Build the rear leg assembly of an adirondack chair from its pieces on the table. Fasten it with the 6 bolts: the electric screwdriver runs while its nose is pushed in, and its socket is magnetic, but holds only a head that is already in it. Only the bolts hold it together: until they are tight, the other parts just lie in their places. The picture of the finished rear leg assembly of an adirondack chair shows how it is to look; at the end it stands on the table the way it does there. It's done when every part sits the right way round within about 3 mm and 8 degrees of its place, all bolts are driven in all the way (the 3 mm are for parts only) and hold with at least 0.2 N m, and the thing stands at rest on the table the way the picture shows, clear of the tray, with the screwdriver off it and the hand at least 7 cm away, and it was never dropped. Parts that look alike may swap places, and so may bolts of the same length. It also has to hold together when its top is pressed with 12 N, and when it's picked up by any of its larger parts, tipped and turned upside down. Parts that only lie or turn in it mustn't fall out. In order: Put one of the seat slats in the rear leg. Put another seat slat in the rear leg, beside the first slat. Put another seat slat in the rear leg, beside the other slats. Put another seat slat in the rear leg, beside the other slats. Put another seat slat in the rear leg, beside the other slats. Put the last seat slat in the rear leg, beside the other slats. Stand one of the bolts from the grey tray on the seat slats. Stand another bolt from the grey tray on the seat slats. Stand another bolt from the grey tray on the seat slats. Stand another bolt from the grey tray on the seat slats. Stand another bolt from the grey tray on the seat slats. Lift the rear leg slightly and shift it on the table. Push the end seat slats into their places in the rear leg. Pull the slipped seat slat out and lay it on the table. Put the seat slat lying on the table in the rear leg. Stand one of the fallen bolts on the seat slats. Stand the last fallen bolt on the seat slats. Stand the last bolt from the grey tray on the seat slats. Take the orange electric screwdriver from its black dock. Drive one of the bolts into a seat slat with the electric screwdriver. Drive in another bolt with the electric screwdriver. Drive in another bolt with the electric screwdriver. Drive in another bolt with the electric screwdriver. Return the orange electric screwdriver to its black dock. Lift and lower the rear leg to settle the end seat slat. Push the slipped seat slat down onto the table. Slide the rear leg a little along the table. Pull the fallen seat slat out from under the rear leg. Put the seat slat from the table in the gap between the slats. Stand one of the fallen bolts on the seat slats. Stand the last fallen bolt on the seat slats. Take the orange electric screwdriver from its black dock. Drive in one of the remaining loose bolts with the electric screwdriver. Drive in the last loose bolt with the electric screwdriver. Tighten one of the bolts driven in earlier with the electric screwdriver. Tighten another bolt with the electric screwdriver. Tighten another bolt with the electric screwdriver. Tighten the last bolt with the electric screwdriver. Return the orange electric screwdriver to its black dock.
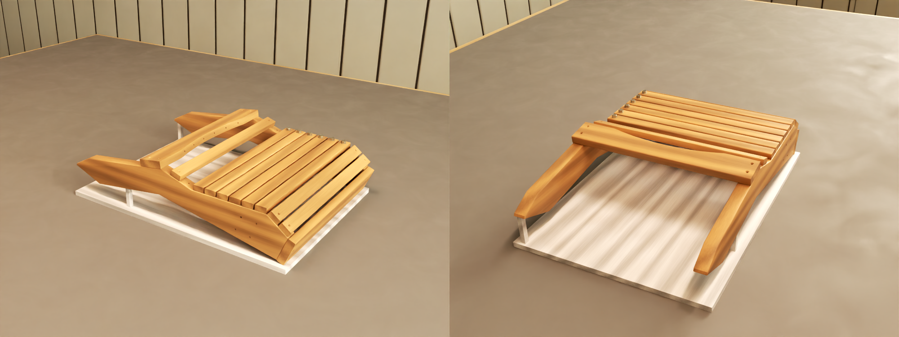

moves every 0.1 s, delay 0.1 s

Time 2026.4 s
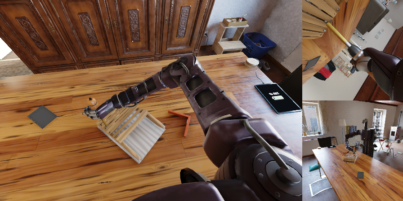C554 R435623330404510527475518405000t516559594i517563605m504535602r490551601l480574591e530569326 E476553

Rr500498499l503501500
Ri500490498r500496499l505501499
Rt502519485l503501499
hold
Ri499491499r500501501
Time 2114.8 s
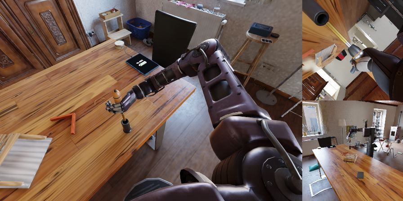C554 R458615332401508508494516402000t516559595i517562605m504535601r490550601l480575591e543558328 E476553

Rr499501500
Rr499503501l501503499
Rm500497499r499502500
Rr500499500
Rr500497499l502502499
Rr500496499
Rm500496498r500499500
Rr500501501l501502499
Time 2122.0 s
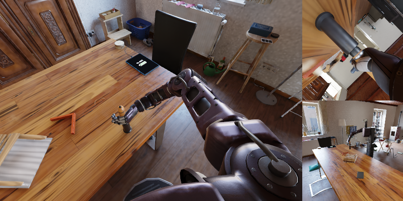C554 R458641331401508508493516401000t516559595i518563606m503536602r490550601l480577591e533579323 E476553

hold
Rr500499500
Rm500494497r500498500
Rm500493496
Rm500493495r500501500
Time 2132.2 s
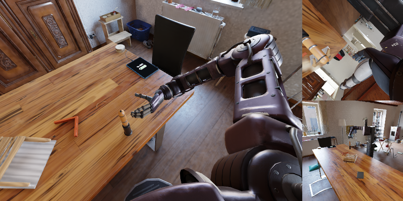C554 R487610327401508508493516401080t513493604i518586605m504586605r490586602l477584588e568553322 E476553

R499466499e500466500
R499469499e500469500
R499474499e500474500
R500480499
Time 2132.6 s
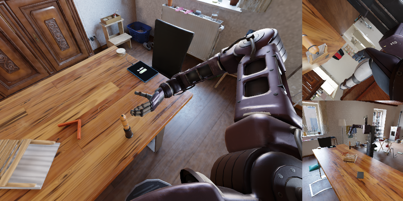C554 R487607327401508508493516401080t513493604i518586605m504586605r490586602l477584588e568550322 E476553

R500488499
hold
R499498499
hold
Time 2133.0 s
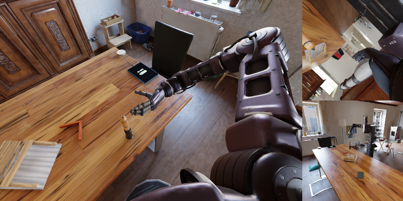C554 R487606327401508508493516401080t513493604i518586605m504586605r490586602l477584588e569547321 E476553

hold
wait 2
B501503501
B502508504
B504514507
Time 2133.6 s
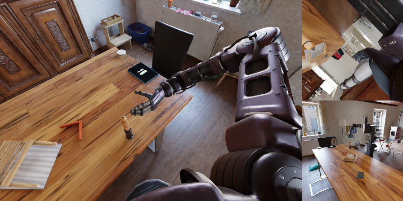C554 R486606327401508508493516401080t513493604i518586605m504586605r490586602l477584588e569547321 E476553

B505521511
B507528514
B508534516
B510539519
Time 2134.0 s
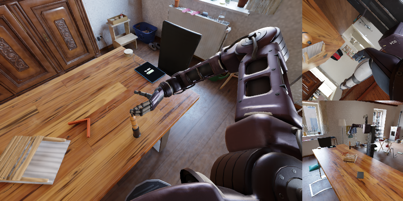C554 R486606327401508508493516401080t513493604i518586605m504586605r490586602l477584588e570547321 E476553

B511544522
B512549525
B513555527
B514560529
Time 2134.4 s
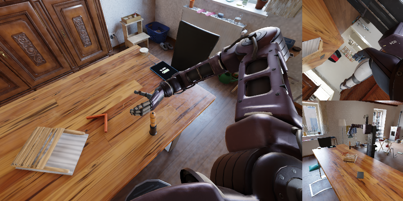C554 R486606327401508508493516401080t513493604i518586605m504586605r490586602l477584588e572547321 E476553

B515563531
B516566533
B516569534
B516572535
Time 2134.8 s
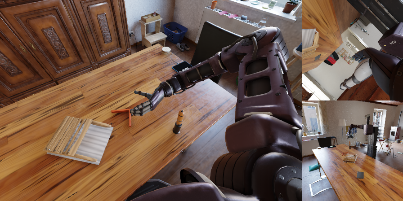C554 R486606327401508508494516401080t513493604i518586605m504586605r490586602l477584588e573547321 E476553

B517574536
B517575537
B517576538
B517575537
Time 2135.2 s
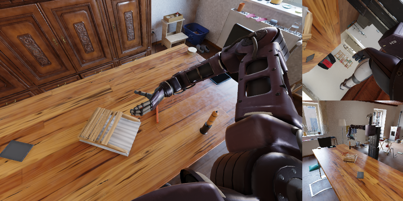C554 R486606327401508508494516401080t513493604i518586605m504586605r490586602l477584588e574547321 E476553

B518575537
B517574536
B517572536
B516570535
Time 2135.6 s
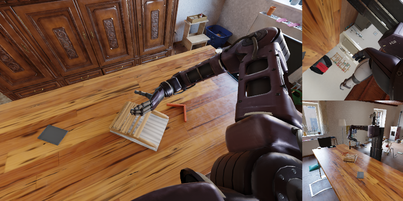C554 R487606327401508508493516401080t513493604i518586605m504586605r490586602l477584588e574547321 E476553

B516568534
B515564531
B514560529
B513555527
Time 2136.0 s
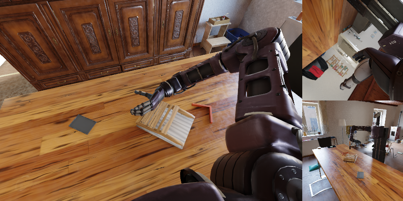C554 R487606327401508508494516401080t513493604i518586605m504586605r490586602l477584588e574547321 E476553

B512551525
B511546523
B510541520
B509535517
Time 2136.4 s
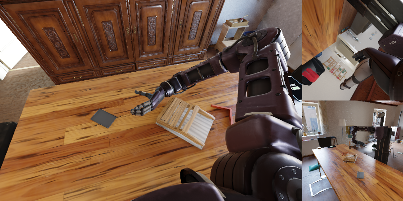C554 R487606327401508508493516401080t513493604i518586605m504586605r490586602l477584588e573547321 E476553

B507528514
B506522512
B504516508
B503510504
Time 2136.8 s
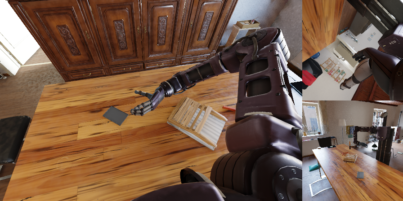C554 R487606327401508508493516401080t513493604i518586605m504586605r490586602l477584588e571547321 E476553

hold
hold
hold
hold
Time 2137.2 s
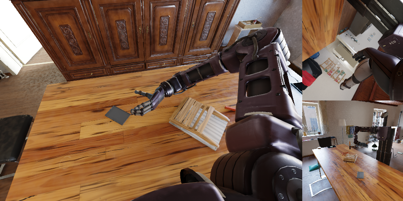C554 R487606327401508508493516401080t513493604i518586605m504586605r490586602l477584588e569547321 E476553

hold
hold
hold
hold
